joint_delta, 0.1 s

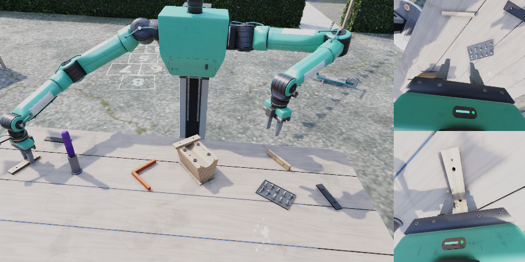R joints 29 59 -31 52 -113 76 6, 525 -723 776, 1 0 -100, -43 -90 0, 29. L joints 111 70 -122 119 -89 76 -12, 479 368 1013, 0 0 -100, 86 50 0, 45. Torso joints 702. Base. Camera 1412 95 1659, -81 -4 -59, -7 100 4

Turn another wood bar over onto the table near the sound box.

R502508508512503518508471 L504495507496523504497500 T493
